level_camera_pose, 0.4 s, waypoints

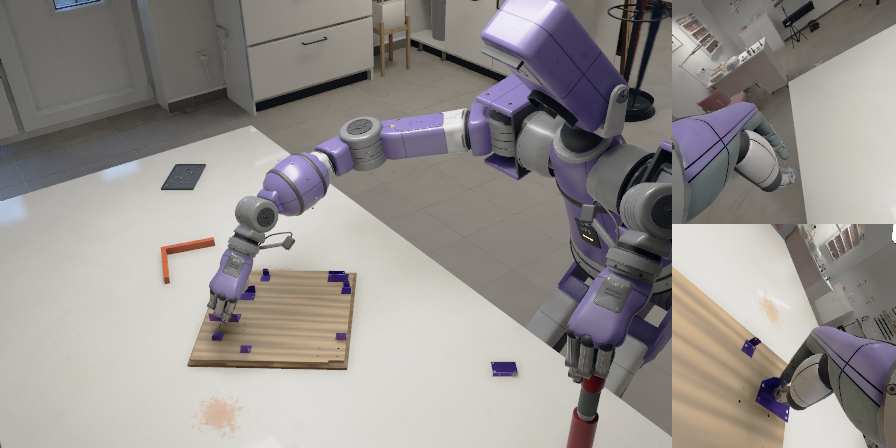R -278 925 1091, -32 95 3, -25 -6 -97, 0, tips 15 39 124, 17 51 125, 7 44 67, -10 42 59. L 285 664 651, 0 100 0, 67 0 74, 5, tips 15 -32 124, 15 -62 125, 7 -44 74, -10 -41 66. Base. Camera 983, -3 55 84, 100 6 0
R430731523468595503475494403000t500500500i500500500m500500500r500500500 L571666413500600500567500574005t500500500i500500500m500500500r500500500 B500500500

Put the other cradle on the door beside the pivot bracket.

R430731523467595502476494403000t500505499i501494498r500499500 L571666413500600500567500575006t500501500
